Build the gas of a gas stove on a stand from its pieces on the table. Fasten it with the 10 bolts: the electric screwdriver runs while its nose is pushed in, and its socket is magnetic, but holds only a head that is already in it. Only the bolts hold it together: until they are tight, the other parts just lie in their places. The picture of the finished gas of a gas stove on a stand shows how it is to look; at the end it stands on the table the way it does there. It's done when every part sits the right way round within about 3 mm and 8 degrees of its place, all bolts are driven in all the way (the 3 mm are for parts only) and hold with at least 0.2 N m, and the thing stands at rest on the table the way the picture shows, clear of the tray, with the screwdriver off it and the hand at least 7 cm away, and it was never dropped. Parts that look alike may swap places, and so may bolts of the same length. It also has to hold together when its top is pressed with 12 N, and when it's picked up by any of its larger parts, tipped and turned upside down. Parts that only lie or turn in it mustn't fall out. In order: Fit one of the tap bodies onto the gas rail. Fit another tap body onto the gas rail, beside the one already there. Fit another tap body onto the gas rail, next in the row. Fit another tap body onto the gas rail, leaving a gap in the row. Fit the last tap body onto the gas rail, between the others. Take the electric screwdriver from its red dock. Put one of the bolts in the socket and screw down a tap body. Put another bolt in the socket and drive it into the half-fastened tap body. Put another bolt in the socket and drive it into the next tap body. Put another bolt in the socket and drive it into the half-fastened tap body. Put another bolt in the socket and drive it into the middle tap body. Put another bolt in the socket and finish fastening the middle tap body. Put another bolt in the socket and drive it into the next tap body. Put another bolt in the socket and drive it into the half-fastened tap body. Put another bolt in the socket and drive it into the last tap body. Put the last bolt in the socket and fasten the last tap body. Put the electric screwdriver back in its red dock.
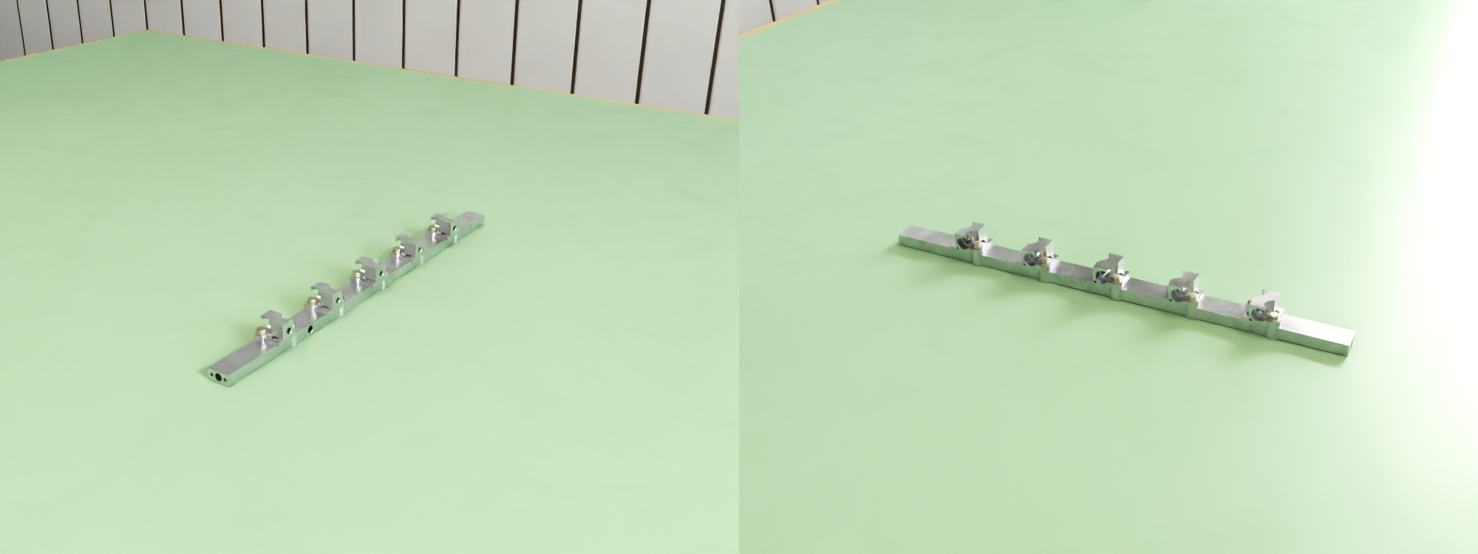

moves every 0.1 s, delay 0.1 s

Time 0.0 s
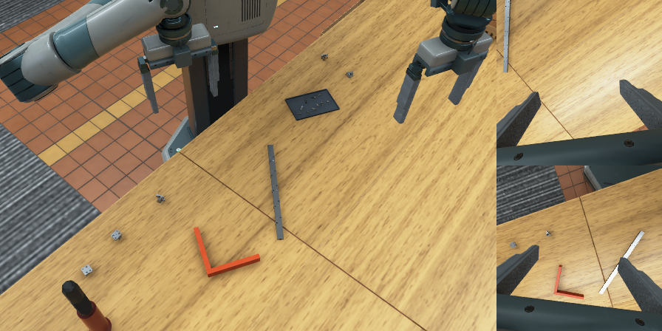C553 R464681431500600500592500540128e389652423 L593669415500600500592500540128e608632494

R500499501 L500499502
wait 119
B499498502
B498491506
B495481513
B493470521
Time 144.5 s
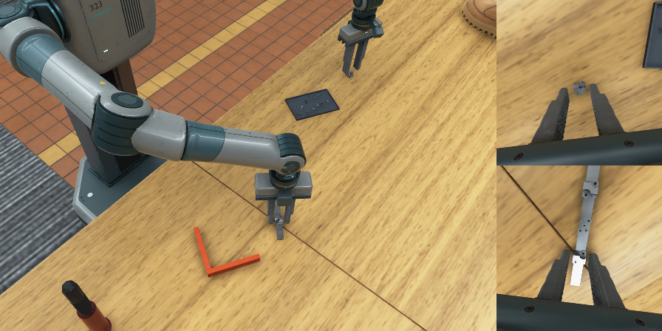C553 R520753398499600500600501507031e440657392 L584750541500600500413500450038e536665609

R498488501 L499509499
R498480501
R499475501
R499473501
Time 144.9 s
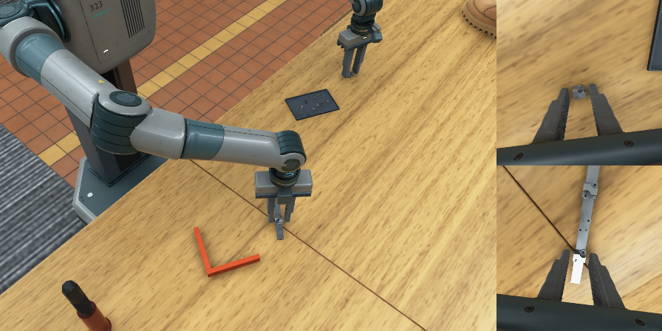C553 R520750398499600500600501507031e439655392 L584754541500600500413500450033e536666608

R500476500
R499481500
R498488500
R498493500
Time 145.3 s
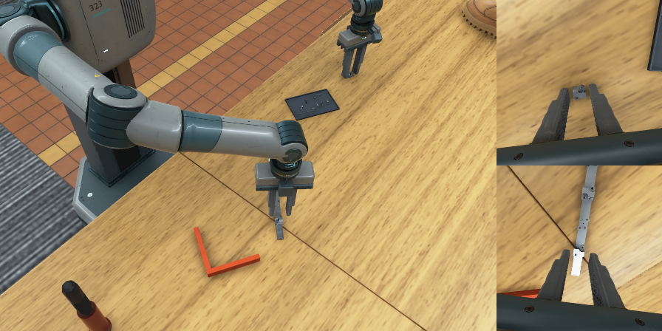C553 R520743398499600500600501507031e439651392 L584754541500600500413500450033e536666608

hold
L498499500500500500467
hold
hold
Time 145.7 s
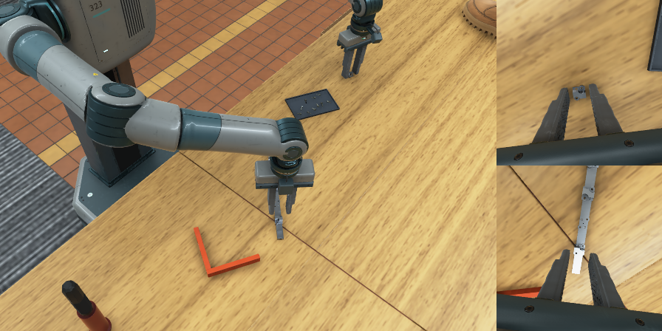C553 R520742398499600500600501507031e438650392 L584754541500600500413500450031e536666608

hold
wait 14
R498498500500500499504 L499498500
R494497498500501499500 L499496500
R489495495500503500500 L500492500
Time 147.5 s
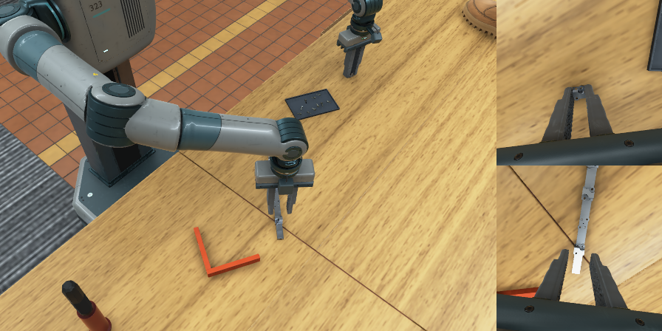C553 R520742398499600500600501507035e438650392 L584754541500600500413500450019e536666608

R480490489500506500500 L499484500
R471485482500509500503 L498477499
R461478475500513500500 L495472494
R454474470500516500503e459476474 L492471485500501500500
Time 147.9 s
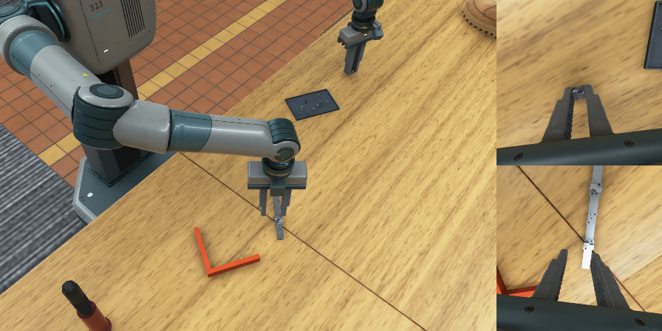C553 R515739394500600499600500500038e434648388 L584750541500600500413500450019e536665609

R449471465500518500500 L485476473500503500500
R446470462501519500504 L479482460500504500500
R443469461501520500500 L472489449500505500500
R442468461501520500503e445478477 L467494440500506500500e516497461
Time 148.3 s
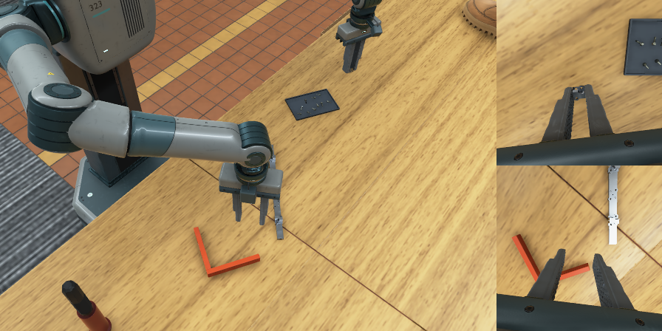C553 R500730384500600499598500482045e420640379 L580743533500600500412500452019e537663607

R441468462500520501500 L465497436500507500500
R441469463500519501503 L465500434500507500500
R441469464500519501500 L466500434500507500500
R442469464501519500500e445485488 L465501433500507500500
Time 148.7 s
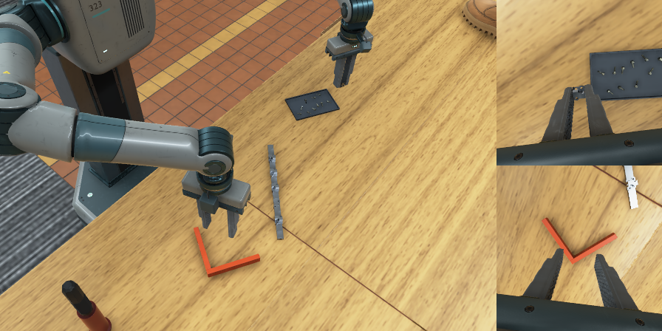C553 R483721372500600500592500462051e402633372 L571743513500600501409500458019e542663595

R441469463501520500500 L465499433499507500500e512500441
R441469462500520500500e447488493 L464499433499507500500
R442468462500520501500 L464498434499507500500e508498438
R442469462500519501504 L463498434500507500500
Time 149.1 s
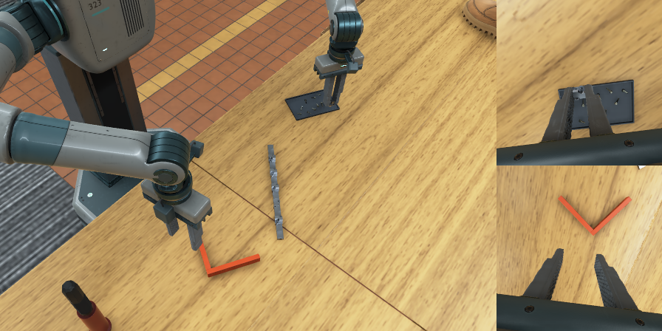C553 R465712360500600500582500443051e384627368 L561743493500600500406500465019e546663578

R442468461500519501500 L464498434500507500500
R441469461500519500497e450506496 L464499433500506500500
R440469461500520501500 L465501434499506500500
R440468463500520501500 L466500434499507500500
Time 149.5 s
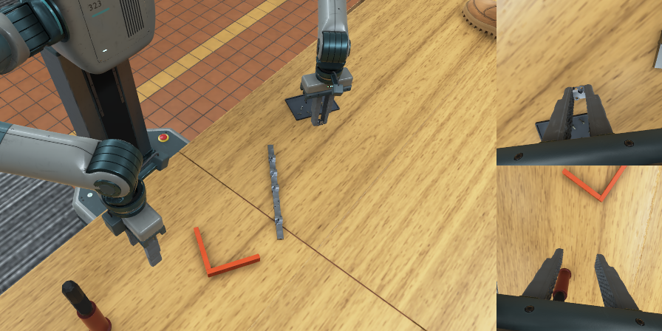C553 R448702348500600500569500428052e367626367 L550743472500600501404500472019e547663559

R442468464500520501500 L466499434499507500500
R443469467500519501500 L466499435499507500500e486501431
R448472469500517500500e469502504 L467499434499507500500
R455475472500515500500 L468497434499507499500e479500431
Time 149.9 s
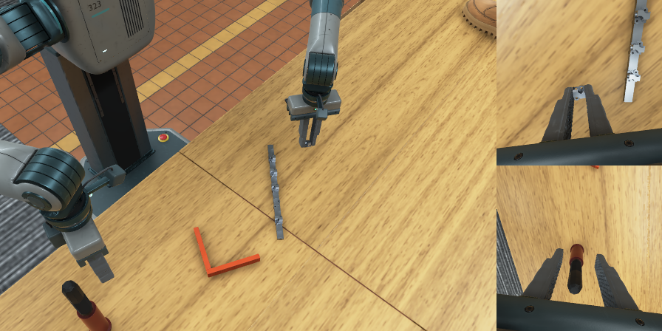C553 R431693336500600501553501415052e352627367 L540743452499600501402500479019e545664538

R465482478500512501500 L467499434499507499500
R476485484500509501500 L467497434499507499500
R486490491 L466498435499506500500
L467500437499506500500
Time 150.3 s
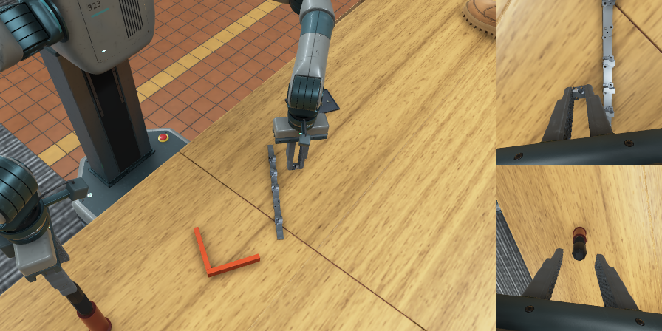C553 R420688329500600501542501409052e345627368 L530743431500600501401500486019e539664518

L470504444499505500500
L475509453499505499500
L482515467
L489517480
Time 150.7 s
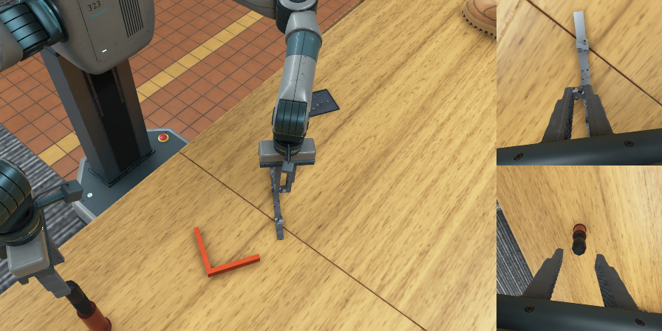C553 R419687328500600501541501409052e344627368 L522744414500600501400500492019e529666500

L494516490499501500500
L496512496
L498508500
hold
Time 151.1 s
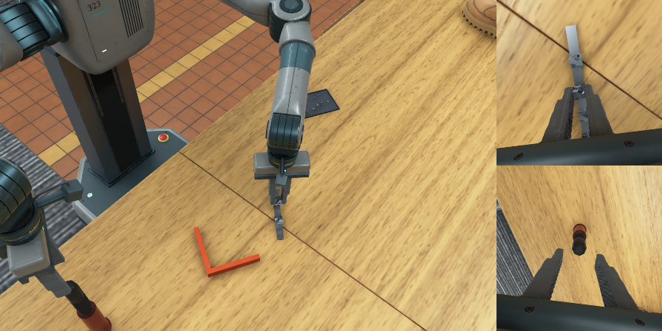C553 R419687328499600501541501409052e344627368 L520749410500600500400500493019e525669494

hold
hold
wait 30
L500501502
L500505503
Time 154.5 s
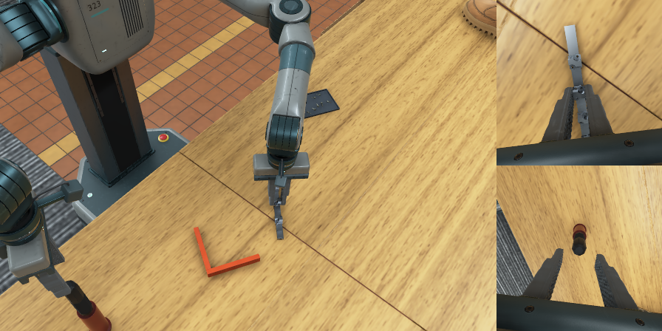C553 R419687328499600501541501409052e344627368 L519750410500600500400500493019e525670494

L500507503
L500507503
L500505502
hold
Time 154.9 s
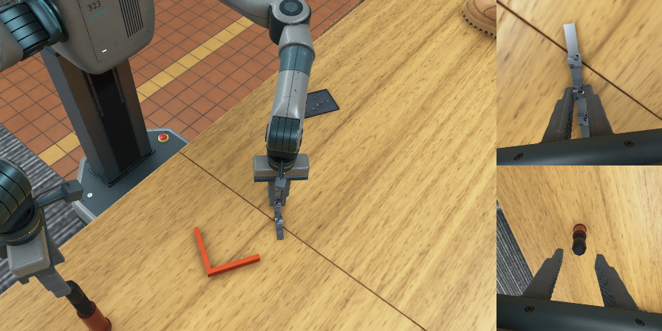C553 R419687328499600501541501409052e344627368 L519752410500600500400500493019e525671495

hold
hold
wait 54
L500501502500500500514
L500501502500500500512
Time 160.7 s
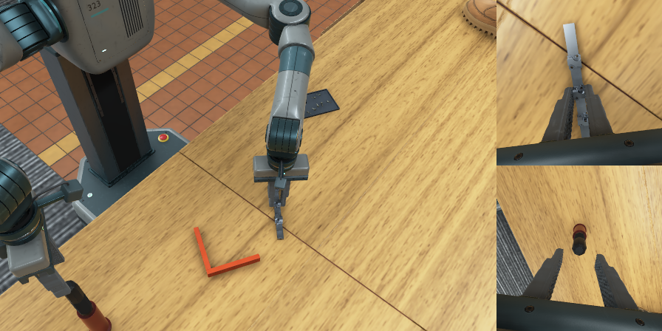C553 R419687328499600501541501409052e344627368 L519752410500600500400500493019e525671495

hold
hold
hold
hold
L500498501
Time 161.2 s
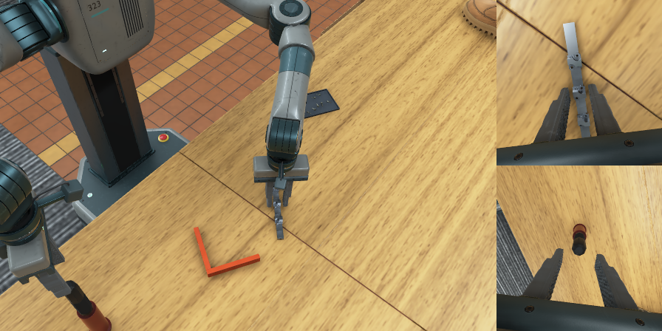C553 R419687328499600501541501409052e344627368 L519753410500600500400500493031e525671495

L500495502
L500490502
L499482502
L500476505500500500503
L503472512
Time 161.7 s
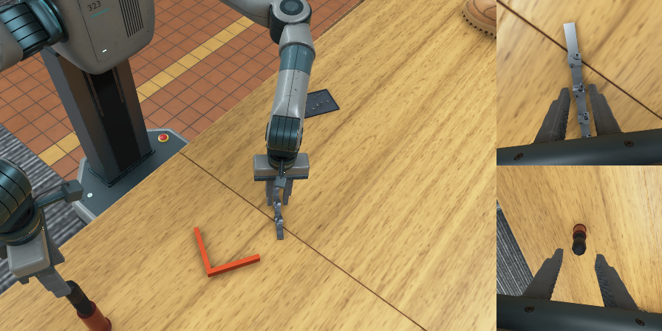C553 R419687328499600501541501409052e344627368 L519751411500600500400500493031e525670495

L507472524500499500492
L511476538500498500500
L515480552500497500496
L518486563500496500500
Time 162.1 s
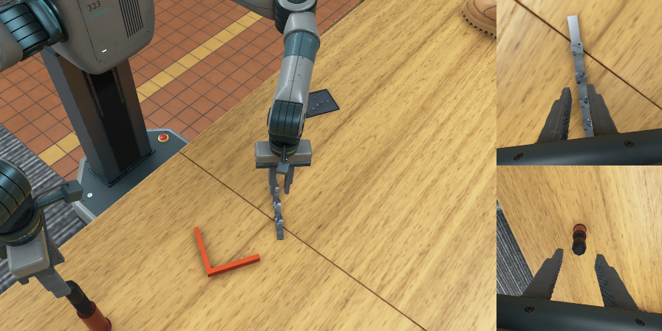C553 R419687328499600501541501409052e344627368 L521743416500600500400500492026e529665500

L519490570500496500496
L519491574500496501500
L519491575501496501496e526491568
Re503502500 L520491576501496501500
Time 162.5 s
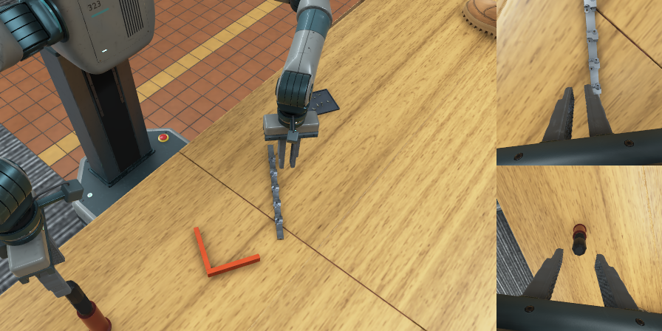C553 R419687328499600501541501409052e344627368 L526739435501600499401501488018e539662519

L520491576501495501500e518491570
Re504505501 L519493576501495500500
L518492576501496500500
L518492575501496500500
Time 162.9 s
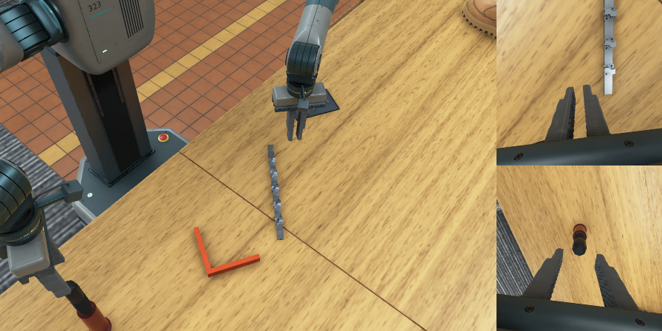C553 R419687328500600501541501409052e344629368 L532737458500600500401500484014e546660542

L519492576501496501503
L521492576501496501500
L522491577501495501495
L522491577
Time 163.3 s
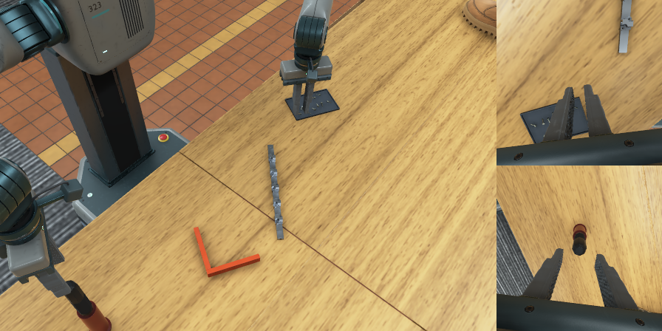C553 R419687328500600501541501409052e344628368 L538734480500600500402500480017e547658565

L520492575500496500500
L517496570500496500500
L513500560
L510505547501497500500
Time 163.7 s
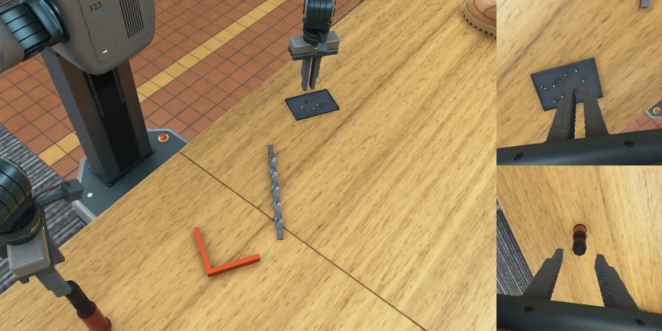C553 R419687328499600501541501409052e344628368 L544732503500600500403500475012e544658588

L507508532
L505510518
L502509509
hold
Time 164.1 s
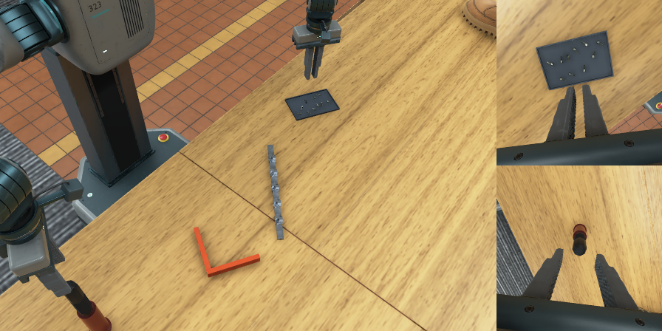C553 R419687328499600501541501409052e345628368 L547734515500600500404500473012e540660599

hold
hold
hold
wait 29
R499500501 L500499500499500500503
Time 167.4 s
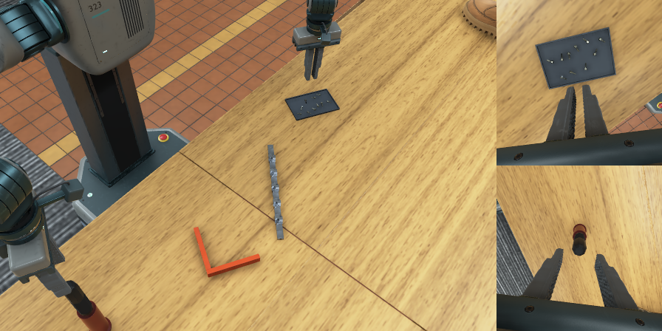C553 R419687328499600501541501409052e345628368 L547736516500600501404500473012e540661600

R499506501 L499500498498501500500
R499515500 L499502495495502500495
R498529499500499500500 L497506490491505499500
R498542499500496500503 L496510486486507498500e494505515
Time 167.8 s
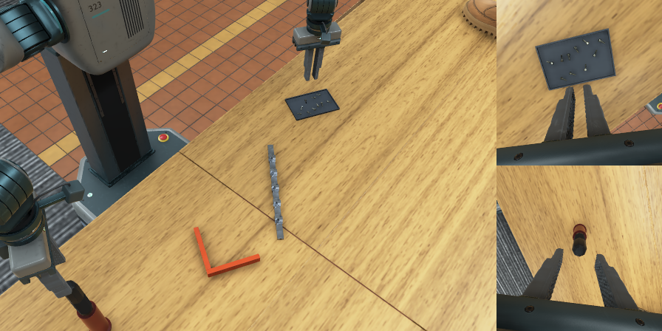C553 R419688328499600501541501409052e344628368 L547736515500600499404500474010e540661600

R499551500500490500500e497527492 L495514481481509497500
R500556501500485500497 L494517478479510496500
R499557503500482499500 L495521479480510496500
R497554504499482499500 L496523482483508497503
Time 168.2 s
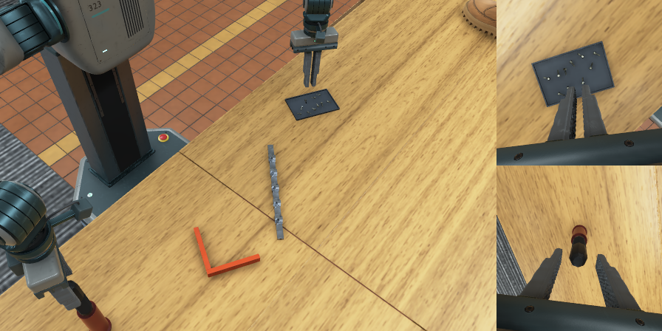C553 R419702328499600501548501412050e344635366 L546740510502598483402499482010e537663606

R497547503499486499500 L497523488487506498500
R498538502500491499500 L498520494492504498496
R499527501500495500500 L499516498
R500518501 L500512499
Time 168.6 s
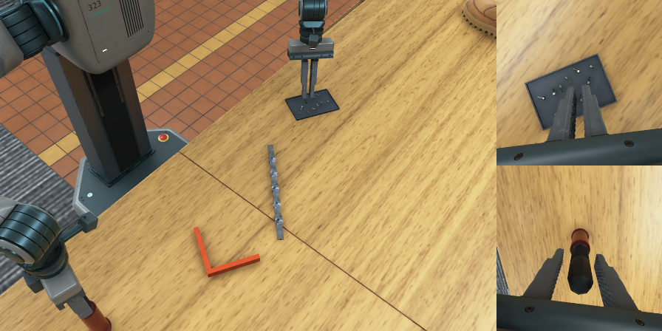C553 R419718328499600500561501421051e342642365 L545747505503595468401500489008e535667610

R500510501 L500507500499500500500
hold
hold
L499500501
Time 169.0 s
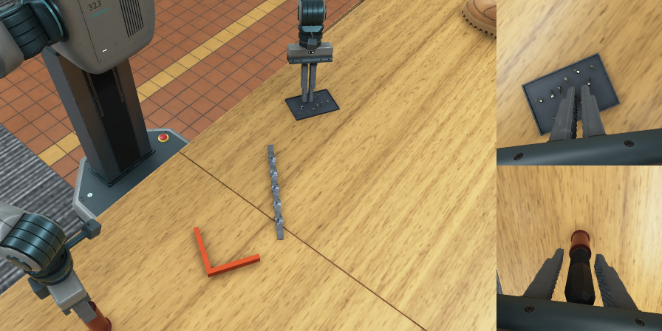C553 R419723328499600501563501422051e343644364 L546750505503594467400500490008e535668610

R499499501500500500460
R499499501500500500460
R499499501500500500460
R499500502500500500490
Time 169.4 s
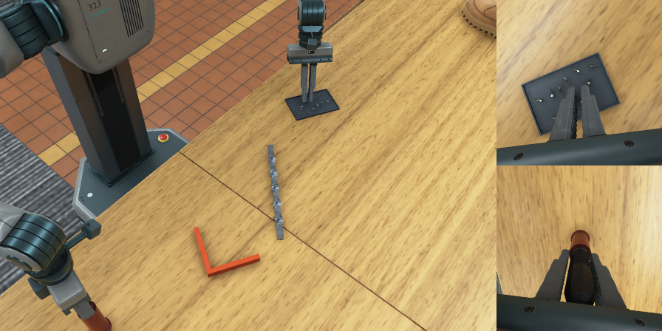C553 R419723328499600500563501422029e343644364 L546750505503594466401500490008e535668610

R499499502500500500490
R499499502500500500490
hold
hold
hold
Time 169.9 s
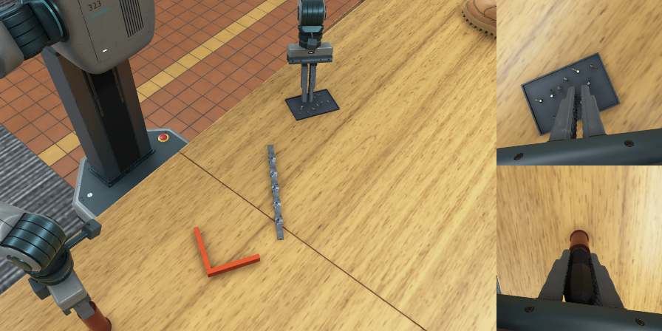C553 R419723328500600500563500422029e342644364 L546750505503594467401500490008e535668610

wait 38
L499500501
L499502501
L499504501
L499507501
L499508501
L499508502
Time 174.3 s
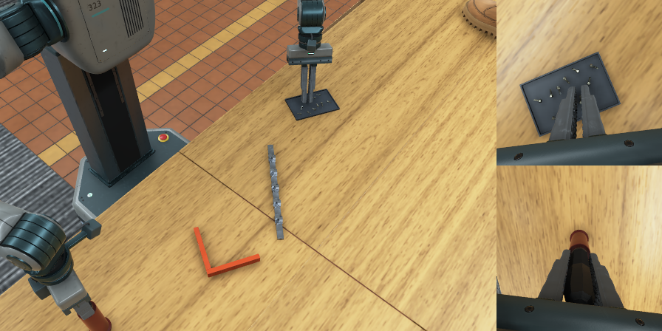C553 R419723328500600500563500422029e342644364 L545751505503594467400500490008e535668610

L499506502
hold
hold
L500500501500500500492
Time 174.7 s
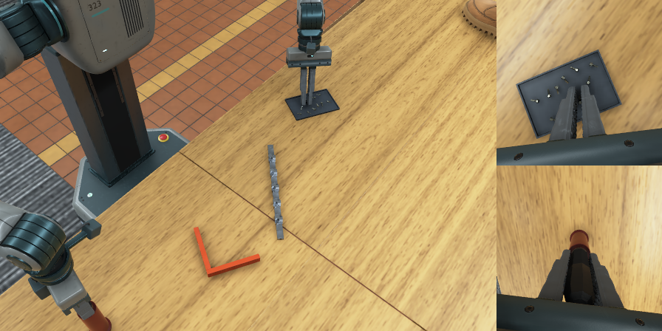C553 R419723328500600500563500422029e342644364 L545754505503594466400500490008e535669610

hold
hold
hold
hold
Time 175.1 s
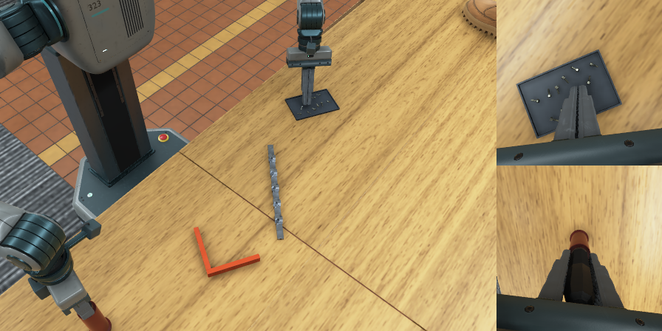C553 R419723328500600500563500422029e342644364 L545754505503594466400500490001e535669610

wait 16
R499497502 L499499501
R499493502 L500496502
R499484501 L500491502
R500473501 L499483501
R501461500 L498477497499498502500
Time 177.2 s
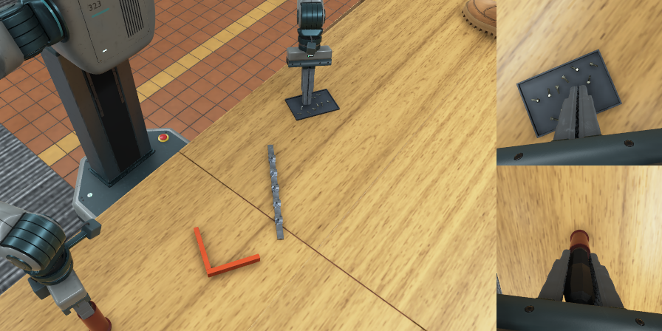C553 R419722328499600500563501422029e342644364 L545753505503594467401500490002e535669610

R501454500e505483503 L496474490498494506500
R500449500 L495475481498488511500
R500445500 L492480470497481518500e512496476
R500444502e506479504 L490483459497475523500
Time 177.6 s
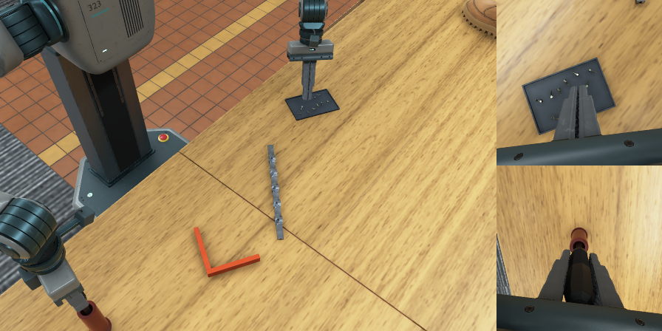C553 R419710328499600500563501422029e342640365 L545746503501594465401495485002e535667610

R502445503 L487487451498470528500
R506450507 L485490447499467531500
R514459515500498500500 L484492445500466533500
R525470524500497500500 L484492443502466534500
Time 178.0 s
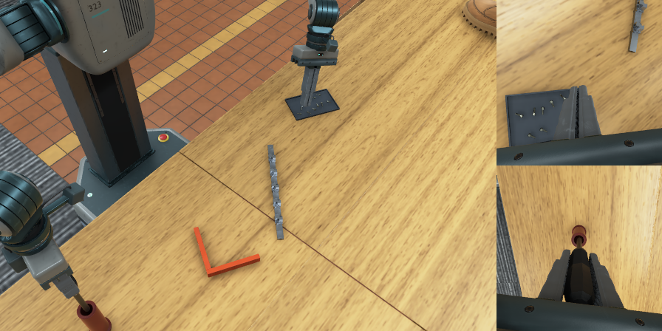C553 R420694328500600500563500422029e344633366 L542742490486591461414469459002e540666599

R538482534500495500500e529483501 L485491442503467535500
R548491542500494500500 L485491441505468535500
R553497547500493500500 L485492441507469536500
R554499550500493500500 L485490440509470536500
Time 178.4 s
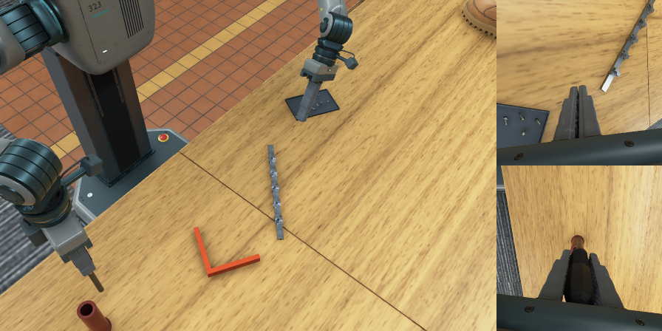C553 R429687337499600500566500425029e350629367 L537740472468584456450446433002e544670585

R555501552500492500500e545487502 L484489440511471537500
R556502553501492500500 L484488441513473537500
R557503553501492500500 L485489443515474537500
R558504553501493499500e554489506 L486489445517475538500
